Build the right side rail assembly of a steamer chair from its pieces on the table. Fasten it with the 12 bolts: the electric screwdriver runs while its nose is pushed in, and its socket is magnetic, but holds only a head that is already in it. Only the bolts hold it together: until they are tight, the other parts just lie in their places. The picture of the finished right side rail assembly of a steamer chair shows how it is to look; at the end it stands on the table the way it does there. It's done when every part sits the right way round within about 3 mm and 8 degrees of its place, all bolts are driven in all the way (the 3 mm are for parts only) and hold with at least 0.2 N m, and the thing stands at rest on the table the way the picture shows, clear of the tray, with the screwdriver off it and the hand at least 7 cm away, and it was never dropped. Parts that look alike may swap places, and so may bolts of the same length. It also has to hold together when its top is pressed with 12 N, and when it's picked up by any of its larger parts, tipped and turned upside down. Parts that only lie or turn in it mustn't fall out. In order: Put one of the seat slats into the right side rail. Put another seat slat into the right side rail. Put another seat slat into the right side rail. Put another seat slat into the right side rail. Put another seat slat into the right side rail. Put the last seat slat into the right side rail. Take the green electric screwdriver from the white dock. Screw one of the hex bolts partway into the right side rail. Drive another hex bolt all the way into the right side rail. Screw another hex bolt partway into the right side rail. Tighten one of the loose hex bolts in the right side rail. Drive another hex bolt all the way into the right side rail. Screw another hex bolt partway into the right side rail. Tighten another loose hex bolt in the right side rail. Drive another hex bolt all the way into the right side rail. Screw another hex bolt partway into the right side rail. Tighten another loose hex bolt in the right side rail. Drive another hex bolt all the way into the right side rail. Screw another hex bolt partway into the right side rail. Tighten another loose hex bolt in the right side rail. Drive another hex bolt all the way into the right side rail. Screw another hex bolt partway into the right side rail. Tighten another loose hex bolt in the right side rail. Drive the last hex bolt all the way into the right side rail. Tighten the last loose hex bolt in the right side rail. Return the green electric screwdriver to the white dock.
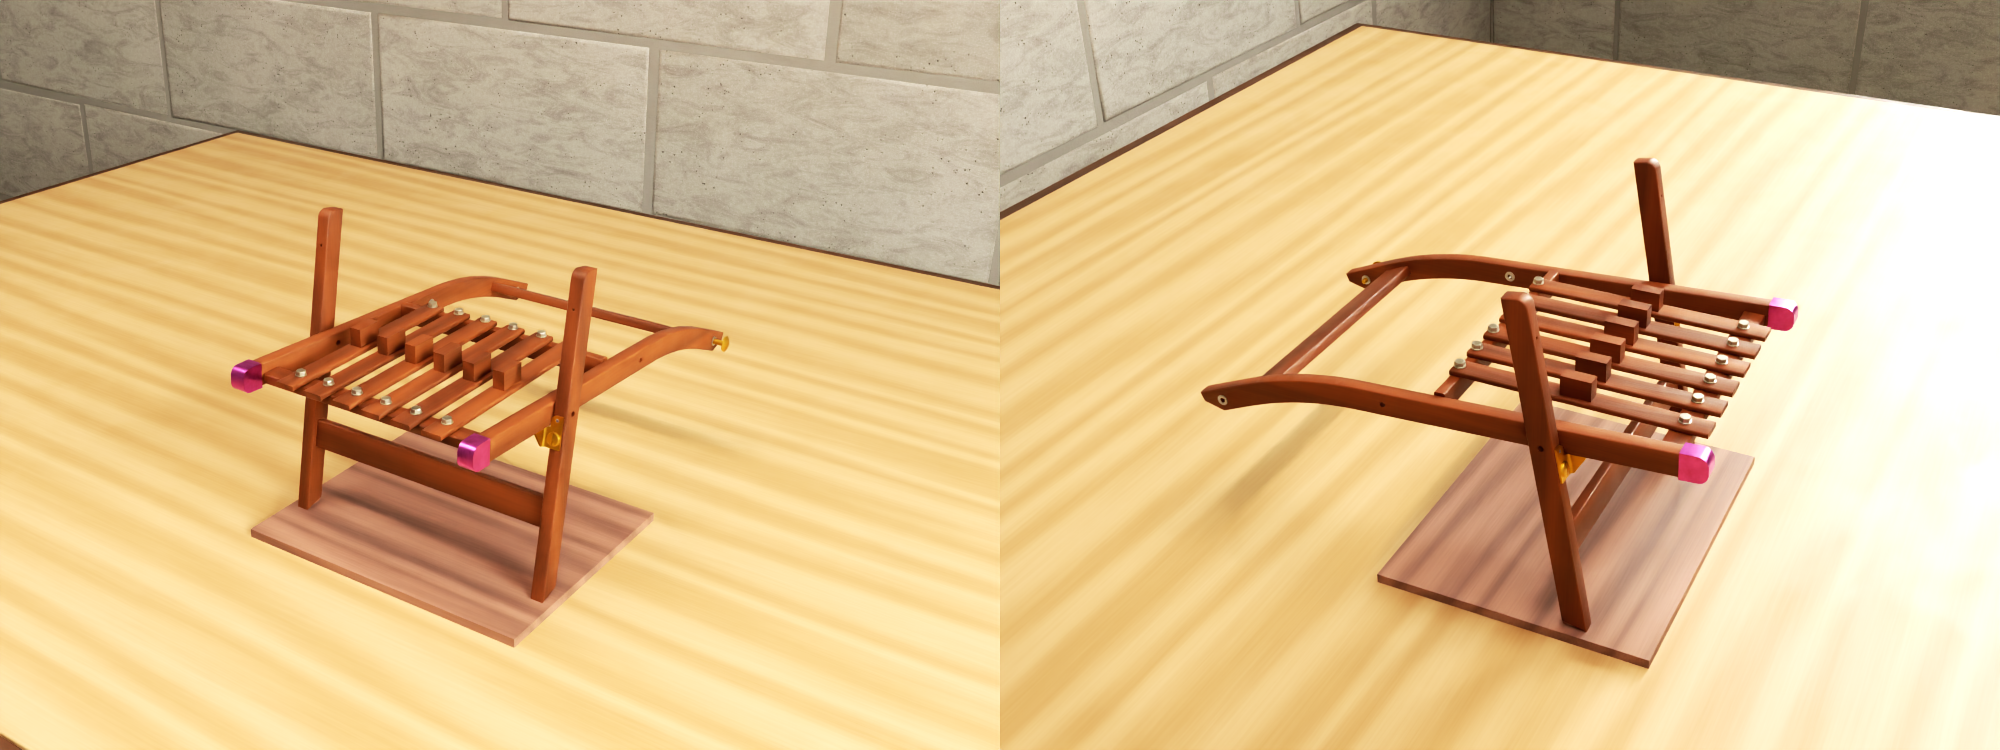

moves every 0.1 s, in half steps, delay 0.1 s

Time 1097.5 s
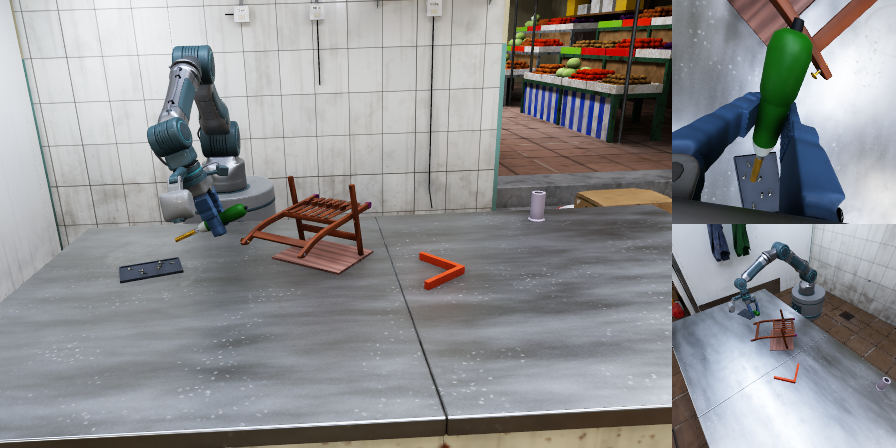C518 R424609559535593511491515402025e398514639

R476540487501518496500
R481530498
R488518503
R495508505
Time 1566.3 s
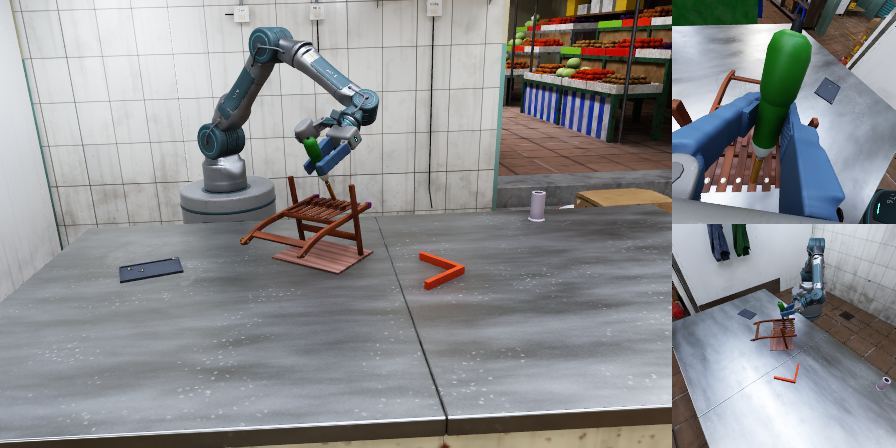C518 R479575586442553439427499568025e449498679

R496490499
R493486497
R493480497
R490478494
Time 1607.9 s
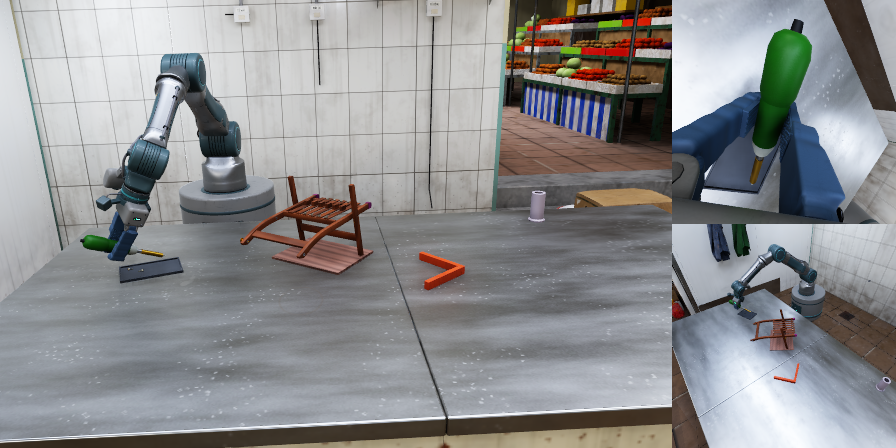C518 R359614555452587502448469580025e394514639

hold
hold
hold
hold
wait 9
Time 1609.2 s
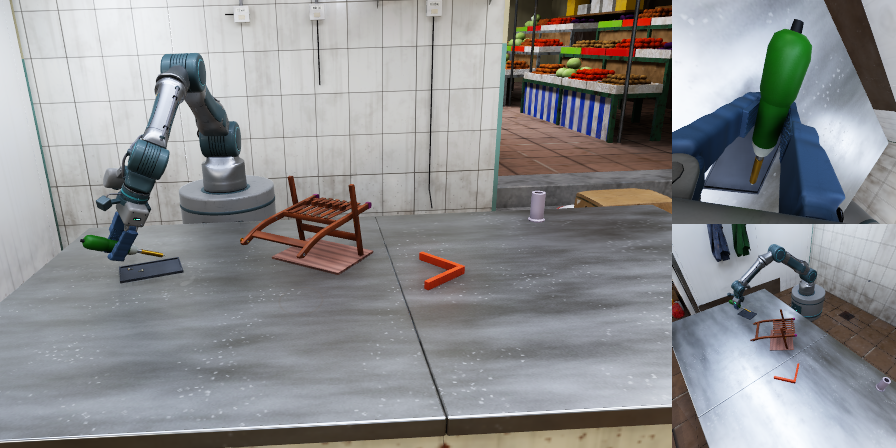C518 R359614555452587502448469580025e394515639

hold
hold
hold
hold
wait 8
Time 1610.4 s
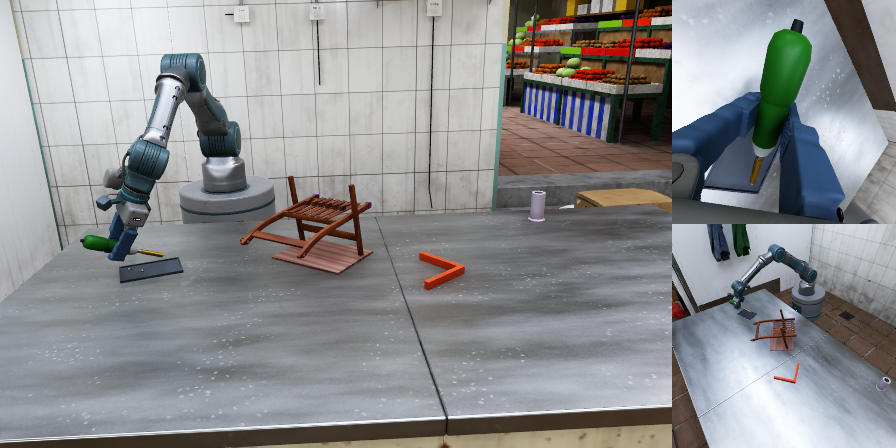C518 R359614555452587502448469580025e394515639

hold
hold
hold
hold
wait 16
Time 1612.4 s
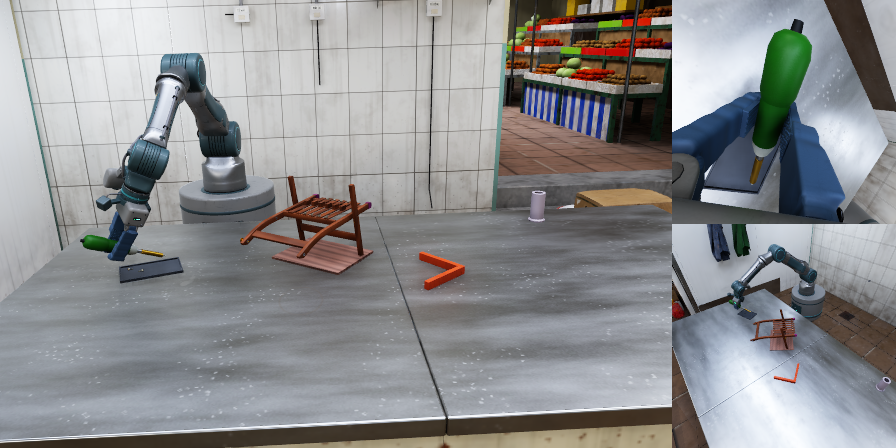C518 R359614555452587502448469580025e394514639

hold
hold
hold
hold
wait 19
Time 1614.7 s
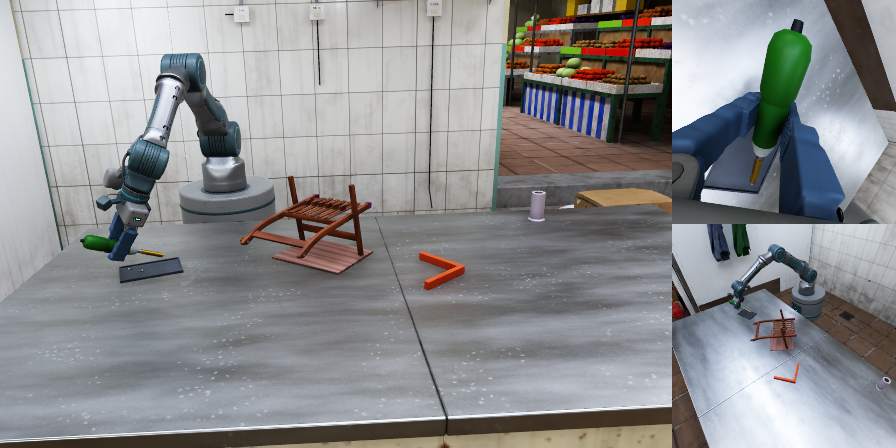C518 R359614555452587502448469580025e394514639

hold
hold
hold
hold
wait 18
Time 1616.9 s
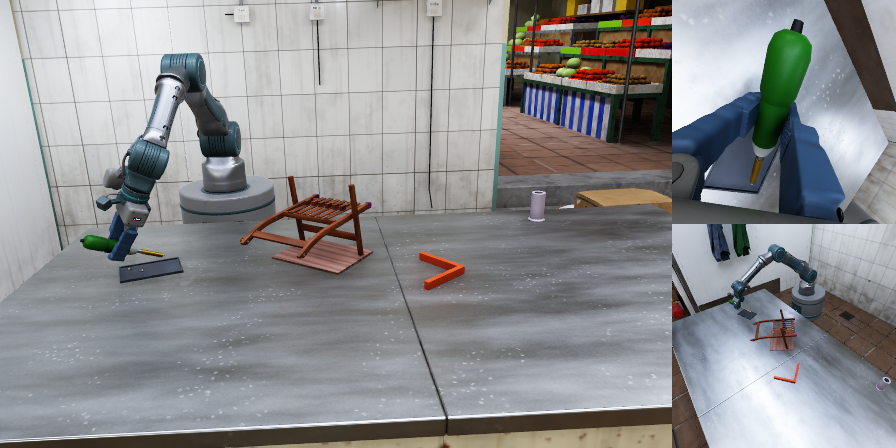C518 R359614555452587502448469580025e394514639

hold
hold
hold
hold
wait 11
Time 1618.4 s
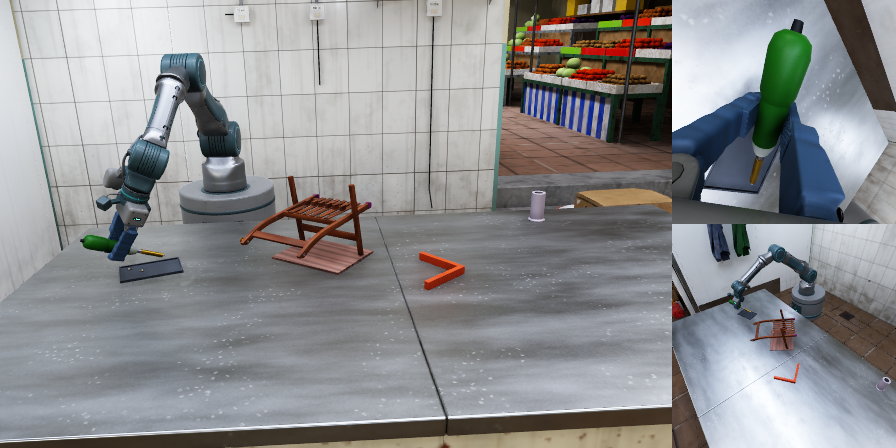C518 R359614555452587502448469580025e394515639

hold
hold
hold
hold
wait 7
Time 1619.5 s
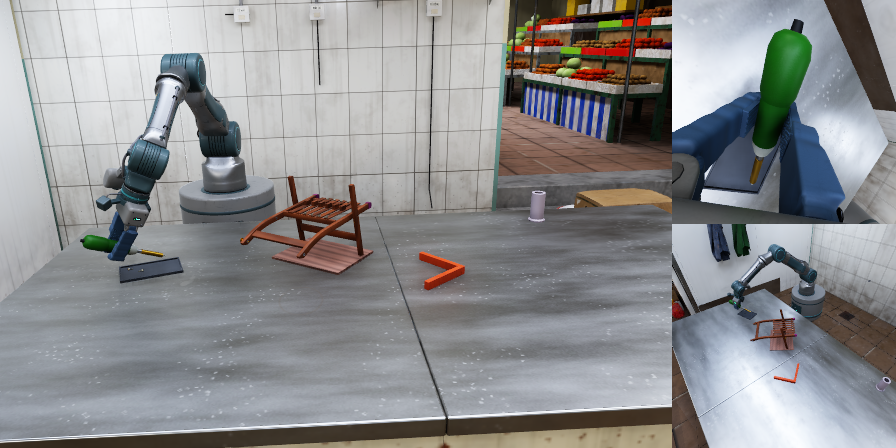C518 R359614555452587502448469580025e394514639

hold
hold
hold
hold
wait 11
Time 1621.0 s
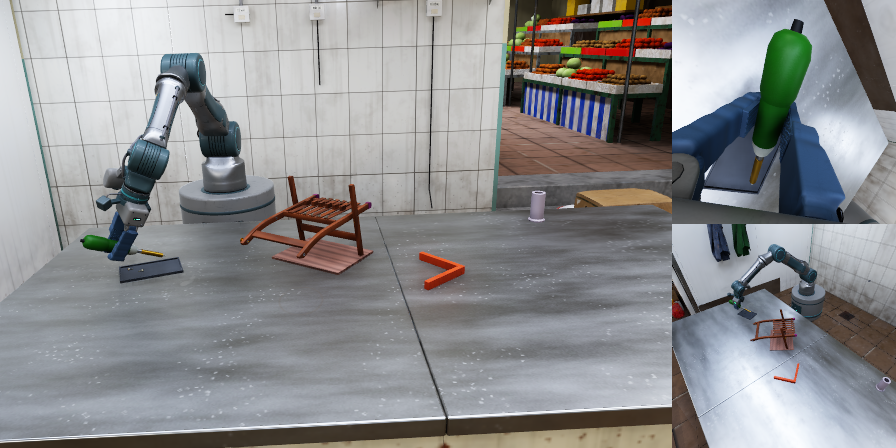C518 R359614555452587502448469580025e394515639

R507494503500500502500
R521484501499498506500
R541472501500498510500
R566456501499496515500
R580446500496496519500
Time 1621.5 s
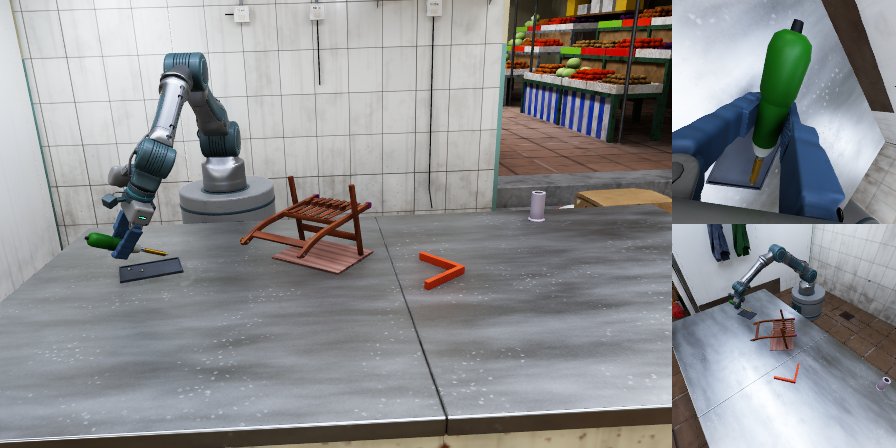C518 R364611555447585502449467579025e399513639

R591438501495494522500
R593434503495494522500
R593434503492494520500
R591436503490494521500
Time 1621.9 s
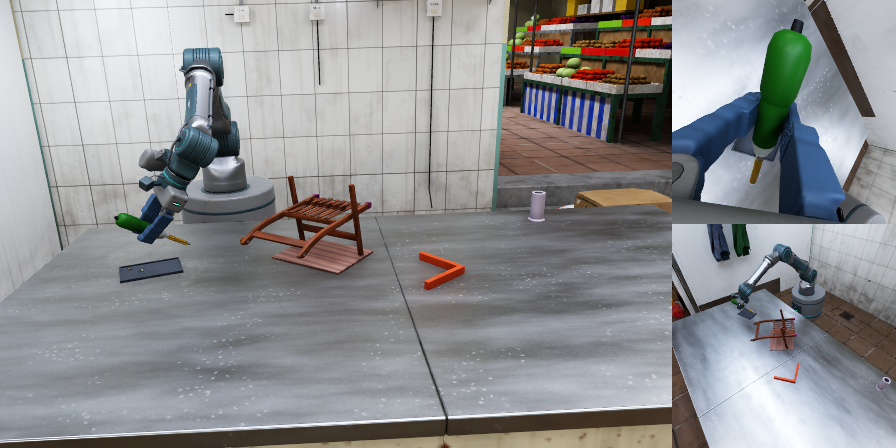C518 R383599554435576497451462578025e412511643

R590434506489492521500
R593432509486492520500
R593434511486492520500
R593436511484492520500
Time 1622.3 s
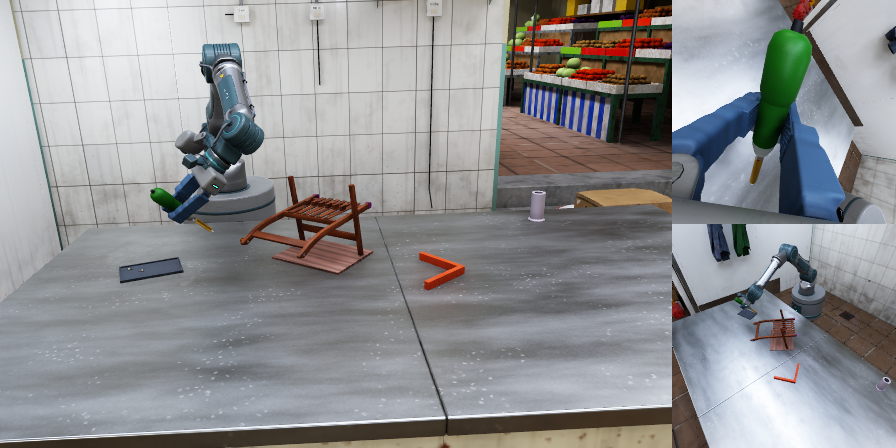C518 R402587555425565487453462579025e423508648

R593438511482490519500
R593438513479488517500
R594438517477488518500
R594442517477486518500
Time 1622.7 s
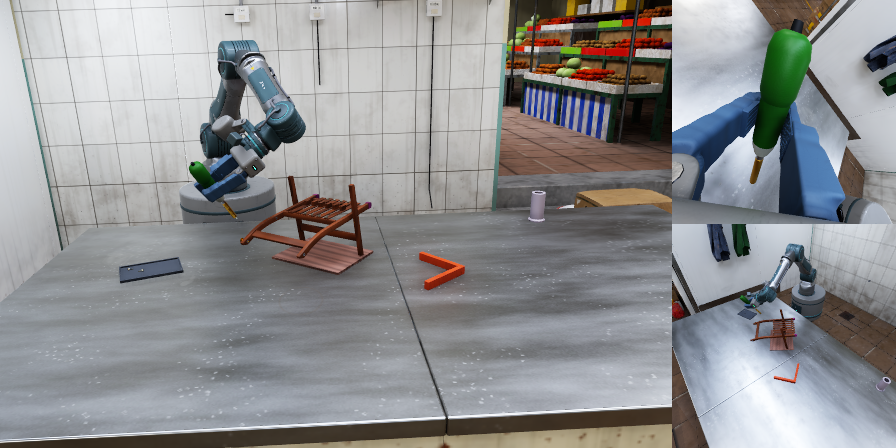C518 R421574557419552473451466580025e433507654

R595444519475486516500
R593446521473484515500
R594450525468482514500
R591456528468480512500
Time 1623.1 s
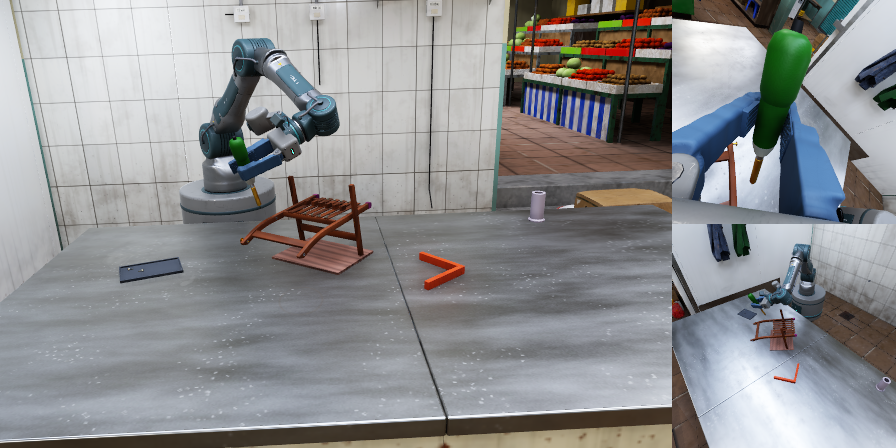C518 R441564561418536456446475581025e442506662

R585464529467478510500
R574474528467478508500
R560488527470480505500
R545500524474482504500
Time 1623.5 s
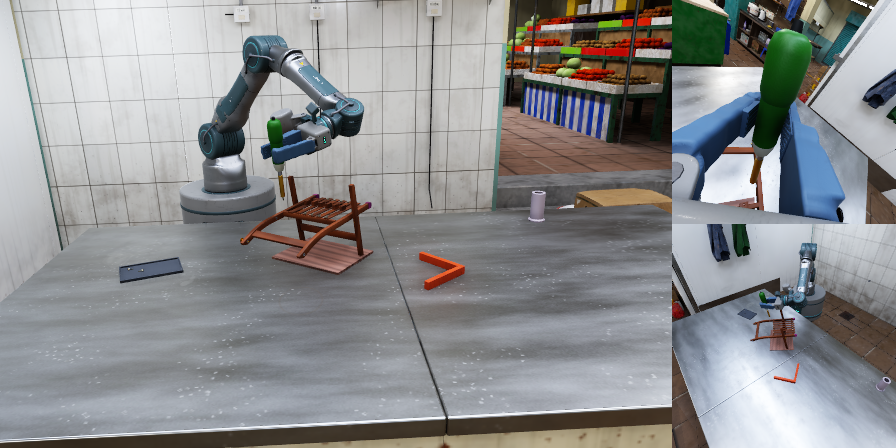C518 R458558566424518438436489576025e448504669

R527510520478486503500
R516518517484488502500
R504522509490492500500
R499518506
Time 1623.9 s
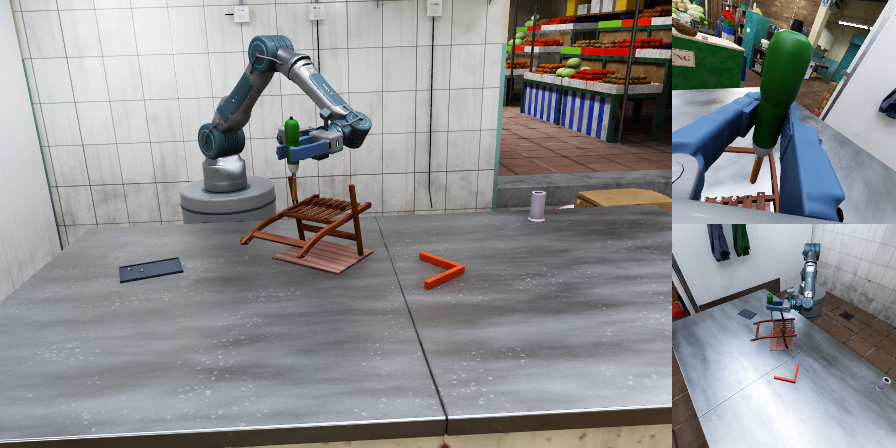C518 R464561570430507429429498570025e451505671

R497510505
hold
R499496502
hold
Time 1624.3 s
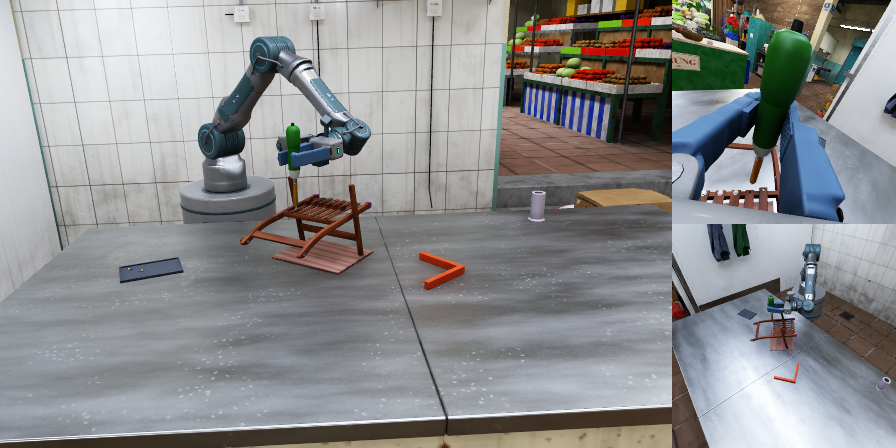C518 R464563570431507428428499569025e451505670

hold
hold
hold
hold
hold
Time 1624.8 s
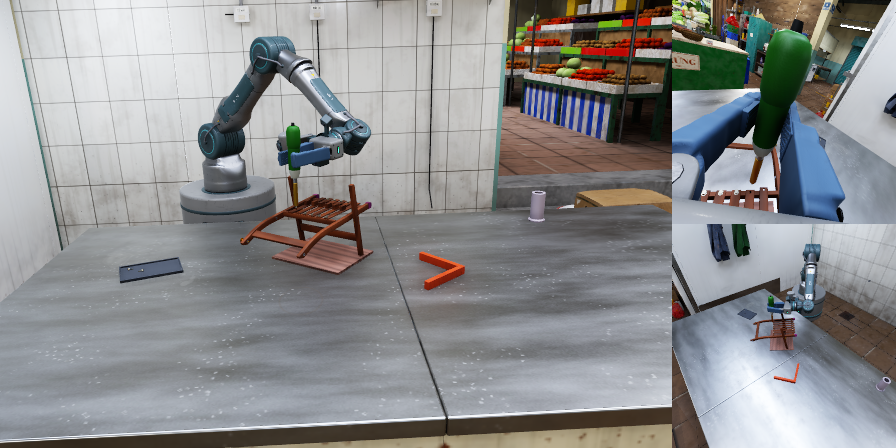C518 R464563570431507428428499569025e451505670

hold
hold
hold
hold
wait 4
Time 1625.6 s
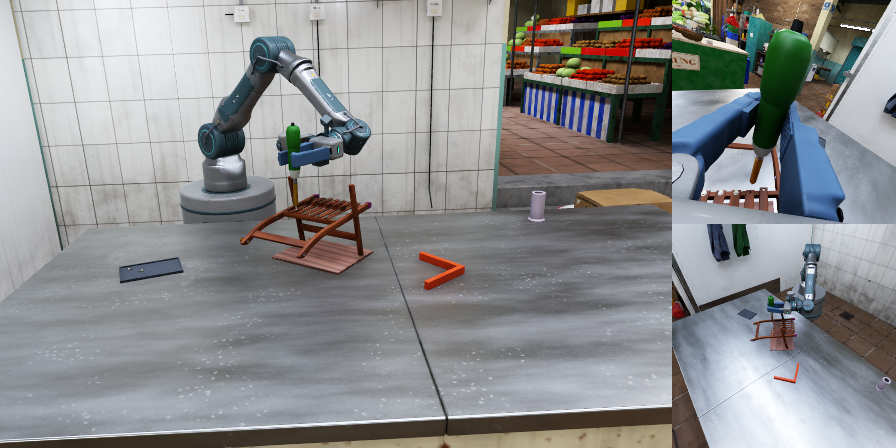C518 R464563570431507428428499569025e451505670

hold
hold
hold
hold
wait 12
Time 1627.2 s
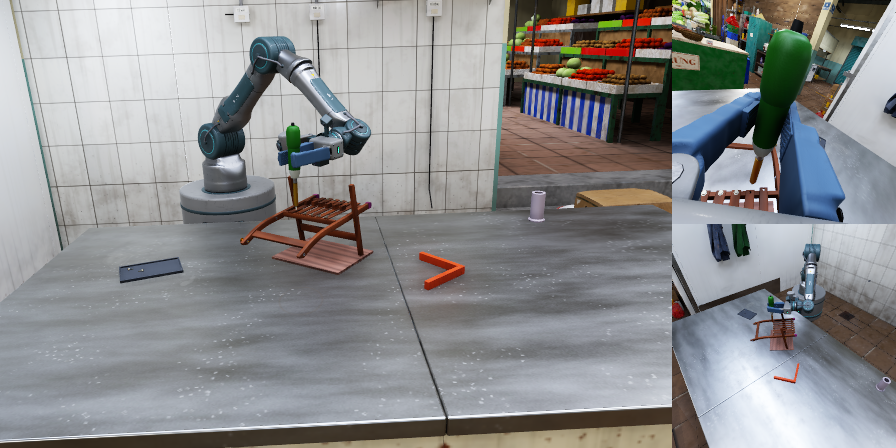C518 R464563570431507428428499569025e451505670

hold
hold
hold
hold
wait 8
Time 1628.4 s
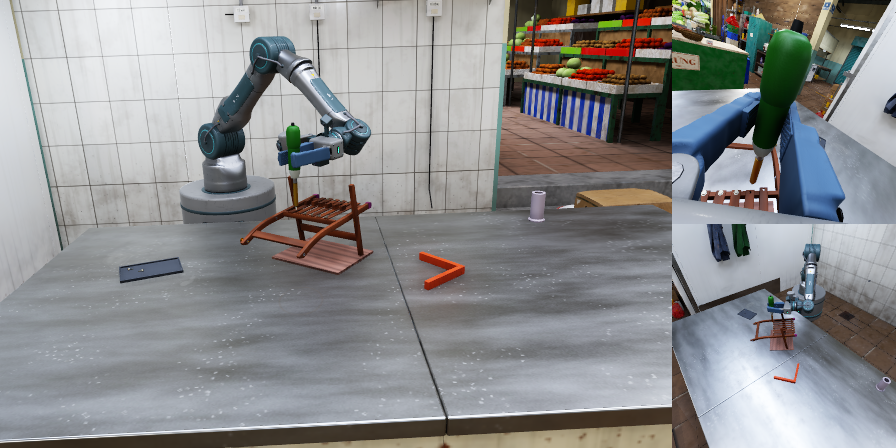C518 R464563570431507428428499569025e451505670

hold
hold
hold
hold
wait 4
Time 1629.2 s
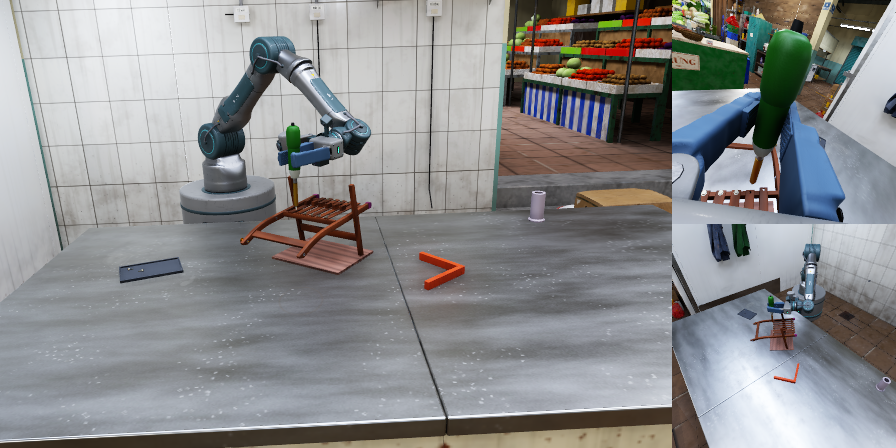C518 R464563570431507428428499569025e451505670

hold
R501500506
R505502511
R505504511
R502504508
